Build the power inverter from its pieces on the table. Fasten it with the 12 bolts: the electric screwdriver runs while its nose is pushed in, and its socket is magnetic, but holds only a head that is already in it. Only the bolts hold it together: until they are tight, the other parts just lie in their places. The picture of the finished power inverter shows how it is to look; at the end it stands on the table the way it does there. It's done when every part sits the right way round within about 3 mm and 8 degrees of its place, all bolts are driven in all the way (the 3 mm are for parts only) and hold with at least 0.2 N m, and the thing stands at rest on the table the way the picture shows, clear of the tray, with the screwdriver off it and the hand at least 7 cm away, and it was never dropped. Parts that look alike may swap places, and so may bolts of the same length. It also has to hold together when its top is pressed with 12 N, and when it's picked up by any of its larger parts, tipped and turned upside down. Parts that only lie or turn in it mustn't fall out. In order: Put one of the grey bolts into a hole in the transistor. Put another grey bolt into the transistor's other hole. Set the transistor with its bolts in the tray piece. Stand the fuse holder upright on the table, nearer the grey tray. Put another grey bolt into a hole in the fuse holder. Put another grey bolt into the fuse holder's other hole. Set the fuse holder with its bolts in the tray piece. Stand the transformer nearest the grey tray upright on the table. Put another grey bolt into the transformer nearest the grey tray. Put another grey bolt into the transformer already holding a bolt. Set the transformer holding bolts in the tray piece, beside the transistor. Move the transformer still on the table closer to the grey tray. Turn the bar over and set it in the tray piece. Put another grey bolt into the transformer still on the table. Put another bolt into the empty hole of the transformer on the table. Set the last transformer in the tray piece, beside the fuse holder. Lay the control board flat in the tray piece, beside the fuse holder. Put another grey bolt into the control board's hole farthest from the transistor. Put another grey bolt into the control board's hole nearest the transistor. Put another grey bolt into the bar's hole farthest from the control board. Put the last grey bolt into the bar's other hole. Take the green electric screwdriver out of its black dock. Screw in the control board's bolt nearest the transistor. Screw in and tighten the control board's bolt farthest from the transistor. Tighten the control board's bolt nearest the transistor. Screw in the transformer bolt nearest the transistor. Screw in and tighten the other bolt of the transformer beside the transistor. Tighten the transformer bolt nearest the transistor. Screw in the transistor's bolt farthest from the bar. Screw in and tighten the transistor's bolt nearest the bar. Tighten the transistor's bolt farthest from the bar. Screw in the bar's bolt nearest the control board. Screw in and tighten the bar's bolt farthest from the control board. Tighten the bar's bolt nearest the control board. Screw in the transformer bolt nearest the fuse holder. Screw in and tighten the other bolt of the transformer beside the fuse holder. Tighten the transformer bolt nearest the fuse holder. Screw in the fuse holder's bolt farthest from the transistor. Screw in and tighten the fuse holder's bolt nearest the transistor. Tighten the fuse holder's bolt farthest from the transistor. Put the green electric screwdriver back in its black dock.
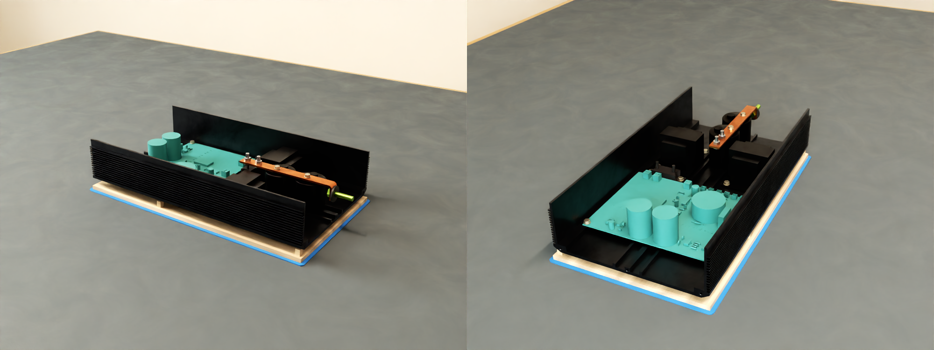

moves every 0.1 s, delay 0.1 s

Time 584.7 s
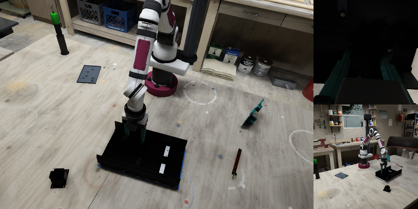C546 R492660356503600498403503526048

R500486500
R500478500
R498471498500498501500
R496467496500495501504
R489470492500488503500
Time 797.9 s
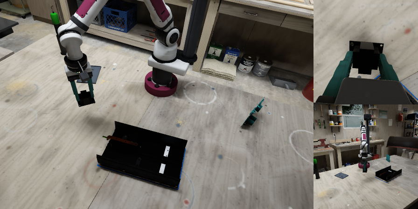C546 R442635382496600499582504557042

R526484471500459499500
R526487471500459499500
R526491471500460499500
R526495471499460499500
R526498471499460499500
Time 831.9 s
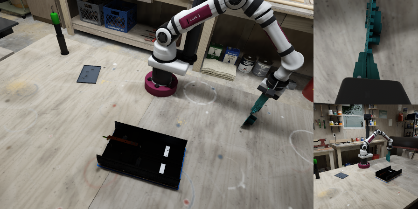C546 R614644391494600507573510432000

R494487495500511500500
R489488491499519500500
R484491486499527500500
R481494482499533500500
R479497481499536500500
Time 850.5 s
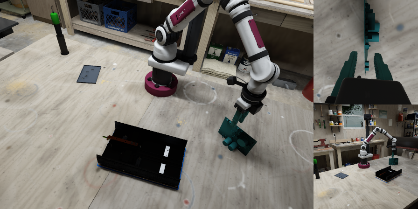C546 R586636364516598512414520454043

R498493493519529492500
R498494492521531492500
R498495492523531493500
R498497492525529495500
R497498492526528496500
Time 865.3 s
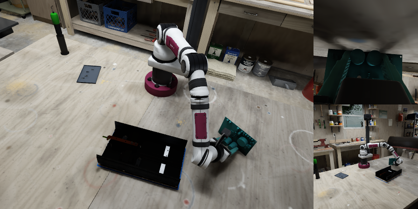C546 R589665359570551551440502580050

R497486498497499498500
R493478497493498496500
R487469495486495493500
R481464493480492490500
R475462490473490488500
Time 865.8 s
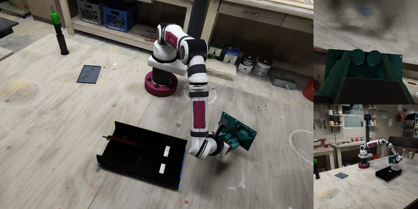C546 R583652357572554544437523574050

R471464488469488487500
R468467487466485488500
R467471487466484490500
R468476487466483492500
R468481487465483493500
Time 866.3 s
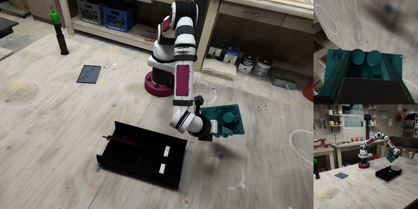C546 R567635351574562527432569527050

R468485488465482495500
R467489488465481497500
R466494487466480499500
R466499487467479501500
R466505486467479503500
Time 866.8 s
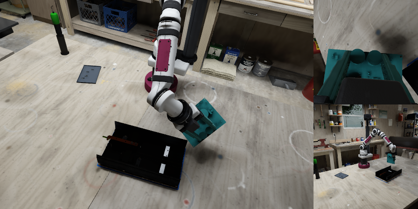C546 R549630346570571510439567458050

R465510486467478505500
R466515486468477507500
R466520486470476508500
R468523487473478509500
R471524488476480509500
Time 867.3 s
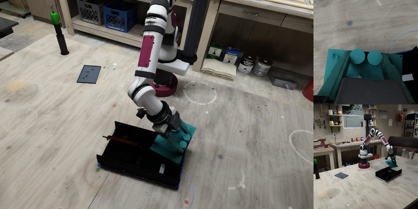C546 R531639340560580495462523410050

R479521492482485508500
R486515495488490505500
R493508497494495503500
hold
hold
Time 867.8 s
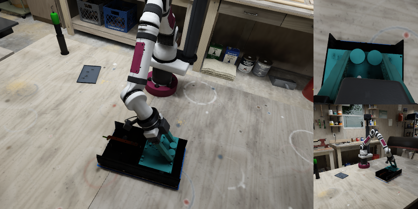C546 R525646337554583489477502403050

hold
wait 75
R500502500
R500504500
R500509501
R499514501
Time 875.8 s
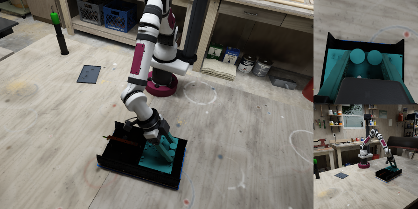C546 R525648337555583489477502403050

R499517501
R500518501
R501516501
R500512500
R500508500
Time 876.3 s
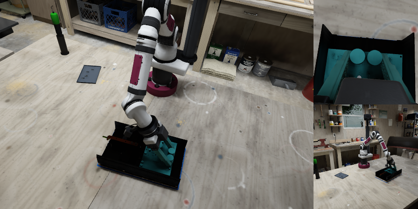C546 R525657338555583489477502403050

R500505500
R500504500
hold
R500502500
R500502500
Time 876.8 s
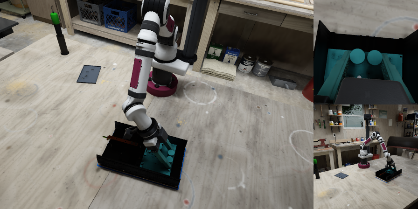C546 R525659338554583489477502403050

hold
R500502500
hold
R500501500
R500501500
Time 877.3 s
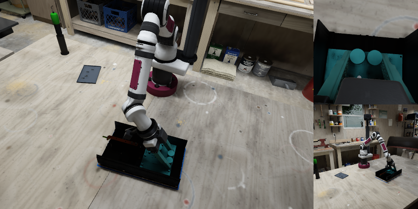C546 R525659337554583489477502403050

hold
hold
hold
hold
hold
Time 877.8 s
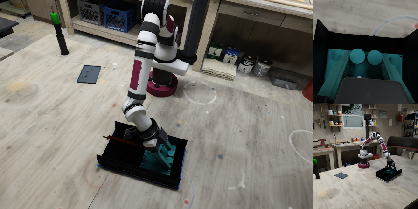C546 R525659337554583489477502403050

hold
hold
hold
hold
hold
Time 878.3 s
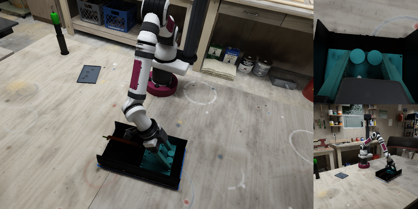C546 R525659337554583489477502403050

hold
hold
hold
hold
hold
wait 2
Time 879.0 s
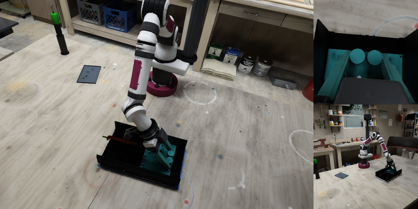C546 R525659337554583489477502403050

hold
hold
hold
hold
hold
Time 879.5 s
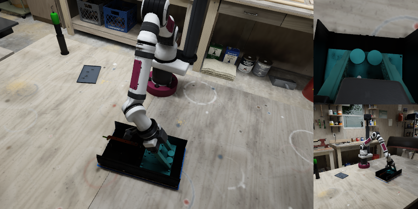C546 R525659337554583489477502403050

hold
hold
hold
hold
R500501500500500500514
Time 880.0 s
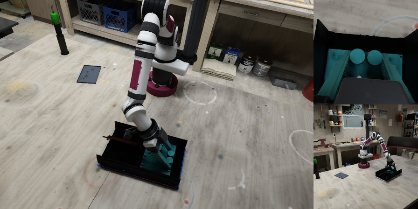C546 R525659337554583489477502403050

R500501500500500500506
hold
hold
hold
hold
hold
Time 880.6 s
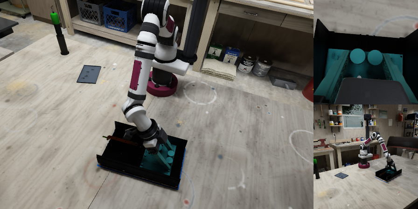C546 R525660337554583489477502403056

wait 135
R499499500
R498496501
R495492502500501500500
R490487503501502499500
R485483504502505498461
R479480506503512495500
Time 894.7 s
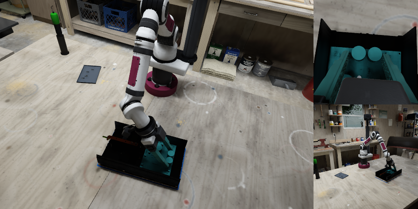C546 R522655338555583488474503403056

R473479509506519491500
R467479511508525488500
R464481512510530485500
R463484514510532483500
R464487515510533482500
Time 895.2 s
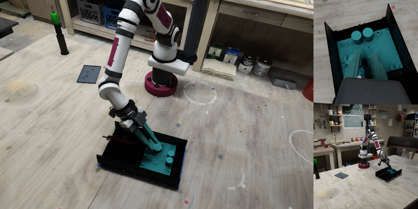C546 R505644344562573472439523424017

R464488517510533481500
R465489518510532480500
R466490519509531479500
R466491519508531479500
R467493520507531478500
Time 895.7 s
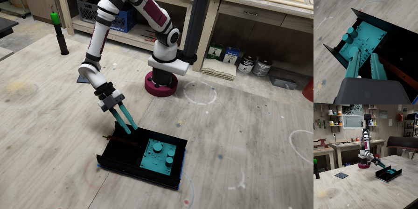C546 R487638354561556444423558473017

R469494521506531478500
R470495522505531477500
R470495523504530476500
R471496524503530476500
R472497524502530475500
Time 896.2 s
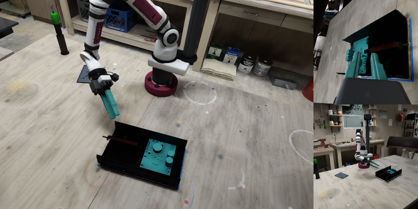C546 R470634365542539418452586516017

R472499525501530475500
R472500526500529475500
R473500527498529474500
R474501527497529474500
R475502528496529475500
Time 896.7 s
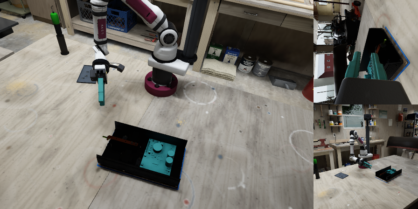C546 R455634380507525403509596526017

R475503530495529475500
R476504532493529475500
R476506534492529475500
R475509536491529476500
R474511538490530477500
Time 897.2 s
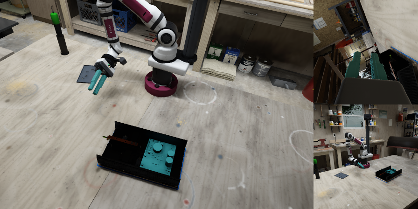C546 R442636398466519408558582495017

R473514541489530478500
R472517544488530479500
R474519546488530481500
R477520548488530482500
R481521549487530483500
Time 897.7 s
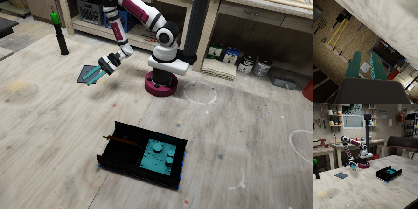C546 R430644421429520432567550445017

R485522550486531484500
R489523551485531485500
R494523550485530486500
R498522546486528487500
R502520538489525489500
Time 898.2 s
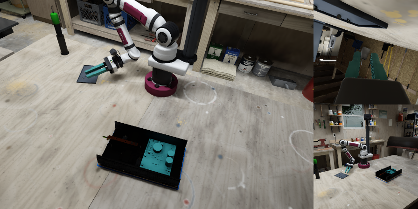C546 R425656447409528469536515408017

R503515527492518492500
R503510517495511495500
R502505508498506498500
hold
hold
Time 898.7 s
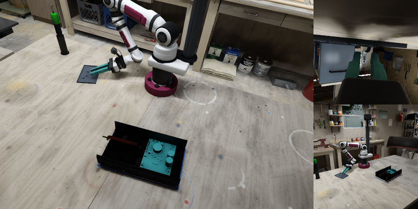C546 R426662457407535487514501401017

hold
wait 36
R500500500500500500496
R498501500
R496501499
R493502499
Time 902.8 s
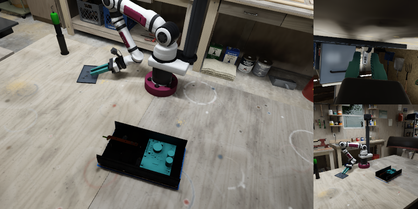C546 R426662457407535488514502401013

R491503498500501500500
R490505498
R490505498
R492505499
R494504499
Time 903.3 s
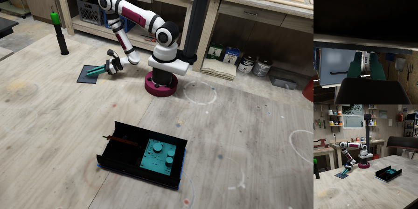C546 R421664457407535489513502401013

R497503500500501499500
R498502500
hold
hold
R500500500500500500487
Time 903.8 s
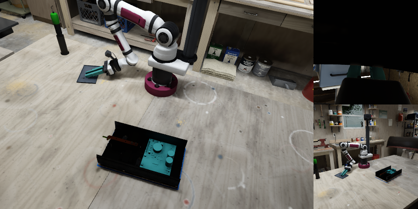C546 R419665456407535489512501401013

hold
hold
hold
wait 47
R500499500
R500497500
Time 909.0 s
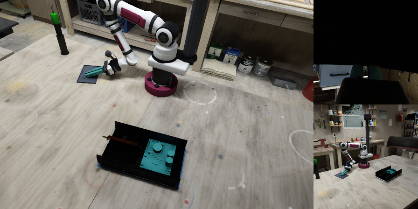C546 R419665456407535489512501401006

R501494497499498500500
R502489489497495501500
R503484479495490501500
R505481467492484501500
R508482457491478502500
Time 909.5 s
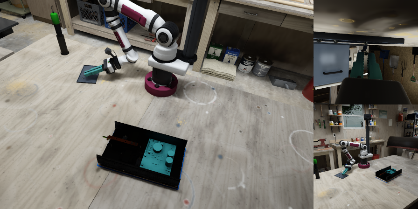C546 R420659448409533475525495403006

R511483450491473502500
R514484447492470503500
R517485447494467504500
R519486448497465506500
R521487450501463508500
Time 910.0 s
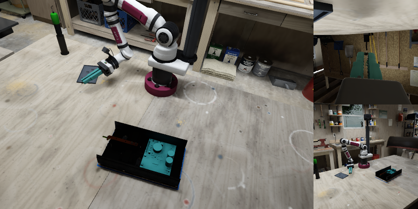C546 R427650421434523428571488431006

R522488453504462509500
R524491456506462511500
R524493458508463513500
R524495461509464514500
R523496464509464514500
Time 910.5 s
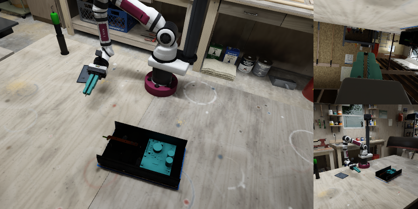C546 R438646397488527405599511491006

R524497466510465515500
R524497468510466517500
R525497468510466518500
R525498469510466518500
R525500469510467519500
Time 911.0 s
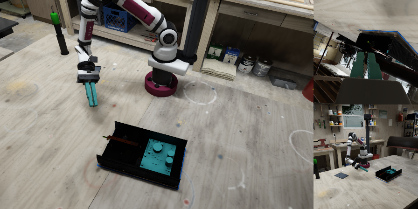C546 R450644378534549420577534554006

R525500470509467519500
R526500470508467520500
R527501470507468521500
R529502470506468521500
R531503470505468521500
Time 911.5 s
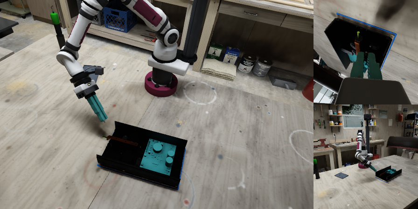C546 R465644361549576456517540590006

R533503470504468522500
R534504470503469522500
R536504469501469522500
R538505469499469521500
R539505471498469520500
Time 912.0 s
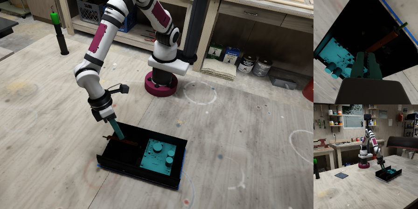C546 R484646345530594486450528582006

R541506472497470520500
R542508472496470519500
R543509472495470518500
R544510474494471517500
R544511476493473515500
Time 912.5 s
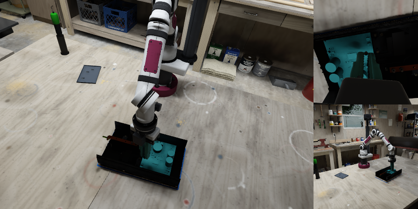C546 R507651330501599489409506541006

R542511479494475512500
R536511484495479510500
R525508489496485507500
R515506494497491503500
R507503498498496501500
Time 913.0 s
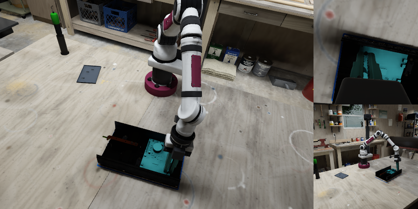C546 R523655322490597479401492509006

hold
hold
hold
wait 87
R500501499
R499502499
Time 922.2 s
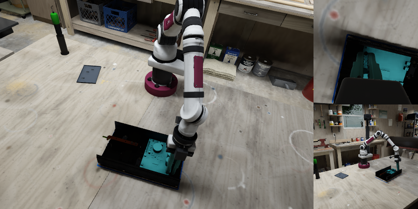C546 R524656322490597478401491508006

R499505498
R499508498
R499509498
R499508498
R500506499
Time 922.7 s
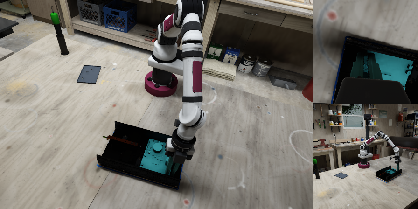C546 R523659321490597478401491508006

R500503499
R500502500
R501501500
hold
R500500500
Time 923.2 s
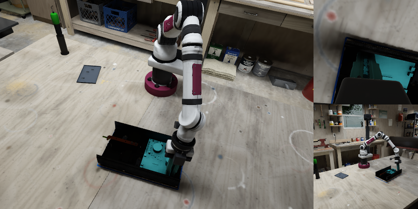C546 R524660321490597478401491508006

R498500500
hold
R499500499
hold
R501500499
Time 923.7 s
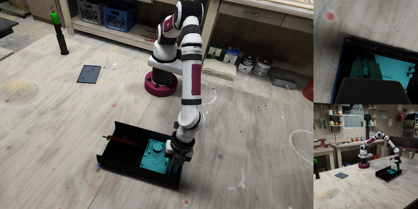C546 R523661321490597478401491508006

R502500500
hold
R500500501
R499500500
hold
